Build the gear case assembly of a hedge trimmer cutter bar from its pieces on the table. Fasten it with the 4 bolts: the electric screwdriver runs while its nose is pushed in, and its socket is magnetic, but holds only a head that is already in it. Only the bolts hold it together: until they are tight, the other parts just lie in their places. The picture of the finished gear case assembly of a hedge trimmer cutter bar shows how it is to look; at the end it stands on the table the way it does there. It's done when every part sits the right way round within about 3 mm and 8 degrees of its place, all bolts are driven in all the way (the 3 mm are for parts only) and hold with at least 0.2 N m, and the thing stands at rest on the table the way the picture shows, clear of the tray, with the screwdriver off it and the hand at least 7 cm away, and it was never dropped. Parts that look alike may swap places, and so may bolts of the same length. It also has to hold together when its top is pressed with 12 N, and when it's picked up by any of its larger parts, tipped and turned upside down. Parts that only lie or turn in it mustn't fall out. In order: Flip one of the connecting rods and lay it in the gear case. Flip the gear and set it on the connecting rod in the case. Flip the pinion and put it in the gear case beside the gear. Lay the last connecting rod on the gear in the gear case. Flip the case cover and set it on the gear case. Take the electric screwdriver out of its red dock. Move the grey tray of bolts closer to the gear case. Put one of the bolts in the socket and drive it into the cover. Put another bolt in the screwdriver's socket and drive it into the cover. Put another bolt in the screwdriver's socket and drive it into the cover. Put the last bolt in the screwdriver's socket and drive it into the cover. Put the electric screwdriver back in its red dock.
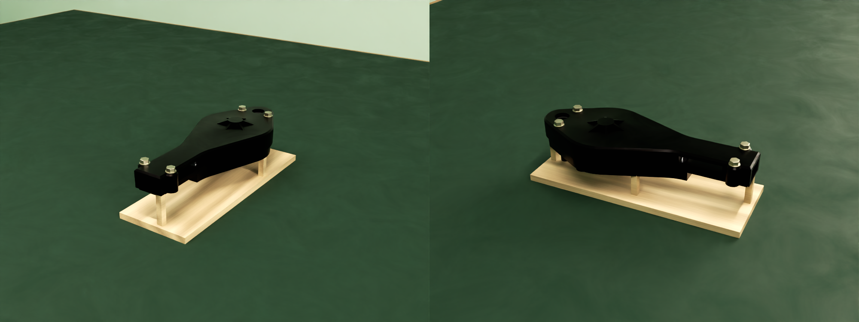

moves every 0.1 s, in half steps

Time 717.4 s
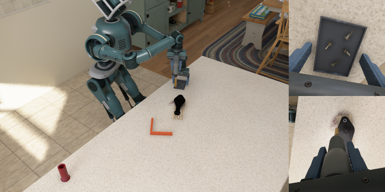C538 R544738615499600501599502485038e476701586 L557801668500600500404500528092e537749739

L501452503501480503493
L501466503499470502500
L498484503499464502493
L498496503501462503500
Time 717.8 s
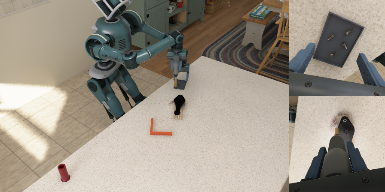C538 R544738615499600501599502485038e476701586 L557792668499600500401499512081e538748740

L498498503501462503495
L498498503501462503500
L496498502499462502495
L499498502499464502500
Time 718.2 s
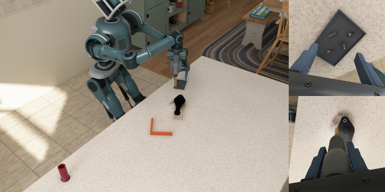C538 R544738615499600501599502485038e476701586 L556792669497600500401497484071e537749740

L499498502502462501496
L499498502502462501500
L499498502501462503495
L500498504501464503500e500498507
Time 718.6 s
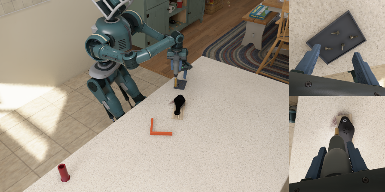C538 R544738615499600501599502485038e476701586 L556791669496600499411496455061e536751740

L500498504501462503495
L500498504501462503500
L498498503501462503495
L498498503501464503500e501498506
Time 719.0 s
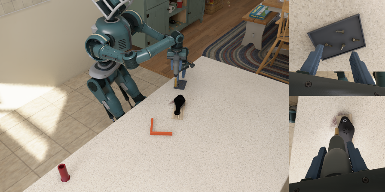C538 R544738615499600501599502485038e476701586 L555791670494600498425494434052e536751741

L498498503501464503495
L500498504502462501500
L500498504502462501495e501498506
L501498503502462504500e507490507
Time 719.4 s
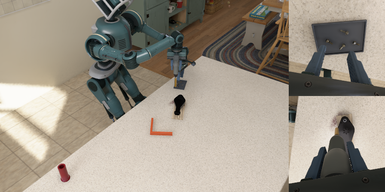C538 R544738615499600501599502485038e476701586 L555791670493600497448494415041e536751742

L501496503502462504496
L498498503502462504500e501496506
L498498503501464503495
L500498504501464503500
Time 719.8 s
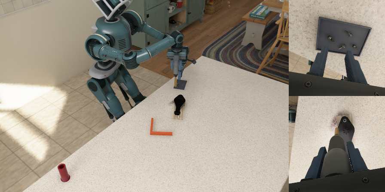C538 R544738615499600501599501485038e476701586 L555790671491600496473494404032e536750743

L500498504502462504495
L499498502502462504500e504496505
L499498502502464504495
L500498504502464504500
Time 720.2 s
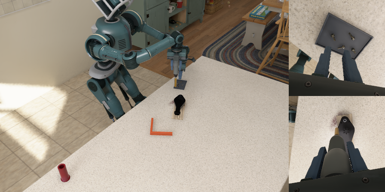C538 R544738615499600501599502485038e476701586 L555790671490599495500495400022e537750744

L498498506502462504495
L500500504503462502500
L499502502503462502496
L499506502502462504500
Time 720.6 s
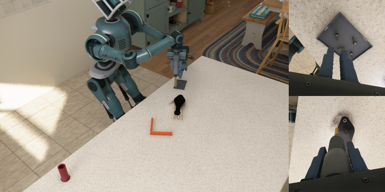C538 R544738615499600501599501485038e476701586 L555790672489599494528498404013e536751745

L498514503502466504497
L500528504502472504500
L499536502501480503500
L497536501502490501500
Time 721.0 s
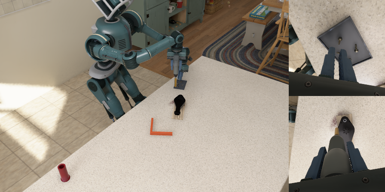C538 R544738615499600501599502485038e476701586 L555795672488599493547500412010e534754745

L497526501
L499514502500500500500
hold
hold
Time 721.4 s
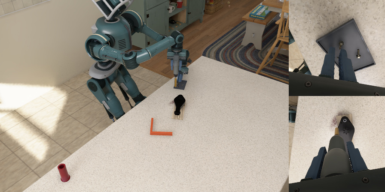C538 R544738615499600501599502485038e476701586 L555799673488599494548500412010e533755746

hold
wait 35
L504506498
L505512496
L503514495
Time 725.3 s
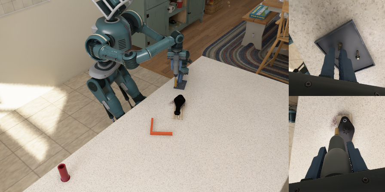C538 R544738615499600501599501485038e476701586 L555799672488599494548500412010e533755745

L501512498
hold
L500502500
L500500500500498500491
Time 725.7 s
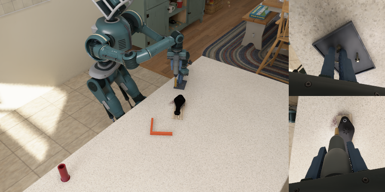C538 R544738615499600501599502485038e476701586 L555801672488599494548500412010e533756745

hold
hold
hold
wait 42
L500496500
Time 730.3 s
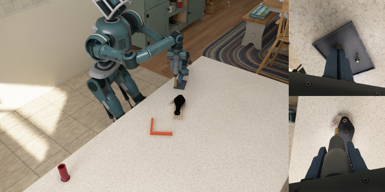C538 R544738615499600501599502485038e476701586 L555801672488599494549500413003e532756745

R499498502 L500484500
R498496503e498488499 L498468499498504499500
L497452493492510497500
R499494502e497484501 L496452488487518494500
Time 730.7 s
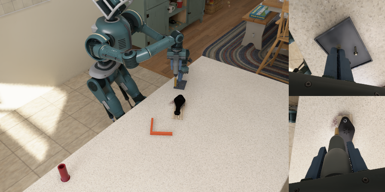C538 R543738616499600501599501485038e476699586 L555795671488599492546498411003e533753745

R499498502 L493466481483526494500
R500494504 L492482476479530492500
R498494506 L491490473478530491500
R497496508 L488496474478532491500
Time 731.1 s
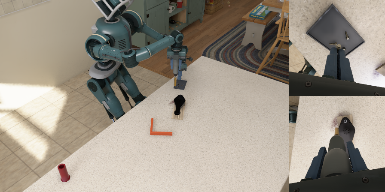C538 R543737616499600501599502485038e475698586 L553790667491598480527483405003e534754748

R496496510 L488496474478532491500
R495494511 L487496475479532489500
R495492511 L489496476479530489500
R496492510 L490496475479530489500
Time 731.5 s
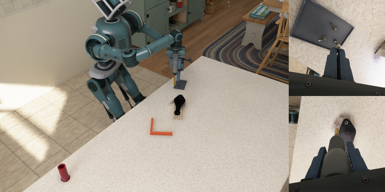C538 R542737618499600501599501485038e476698587 L551790662492594467503467406003e533755750

R497492512 L490496475478530486500
R496492514 L490496475479530484500
R496490514 L489494476477528483500
R494492513 L490492475477528483500
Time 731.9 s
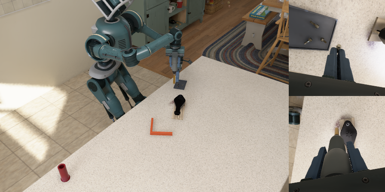C538 R542735621499600501599501485038e476697587 L549789657494589454479454414003e531757752

R493492515 L490494475478528482500
R493492515 L490494475478528482500
R495494516e502486504 L489494476480526480500
R495496516 L489492476480526480500
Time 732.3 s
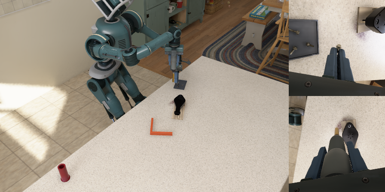C538 R541734624499600501599501485038e476696588 L546787652495581442457446428003e530758754

R493498515e498482503 L489492476481526478500
R494500513499500502500 L489492476479524477500
R496500510 L489490476480522476500
R496502510 L489490476480522476500
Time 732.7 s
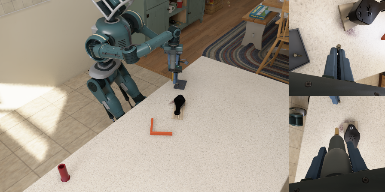C538 R540735627498600500599502485038e476694588 L544786647496573432436446446003e528760756

R497506508 L489492476479522473500
R498508506 L489494476479522473500
R497508505 L491494477479520473500
R498508503 L491494477479518473500
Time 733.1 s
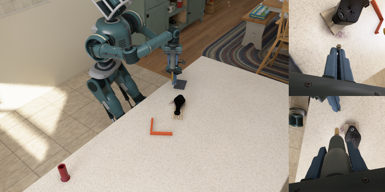C538 R539736628498600500599502485038e476695588 L542785642498563422419453465003e526762757

R499508502 L491492477480518471500
R499506502 L491490477480518471500
R499506502 L491492477480518471500
R500508500 L489492476481516469500
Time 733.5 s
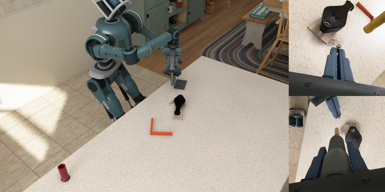C538 R539738629498600500599502485038e476695588 L540783637499551414407468482003e525763757

R500508500 L489492476481516469500
R500506500 L489492476481516469500e499496497
R500506500 L489492479481514469500
R498506499 L490492482482512472500
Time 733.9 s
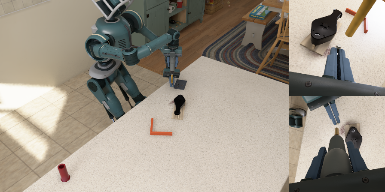C538 R539740629498600500599502485038e476696588 L538782633500539408401488495003e524763756

R497504501 L490496486487510480500
R499500502 L494496491491508487500
R500502500 L496496495
R500502500
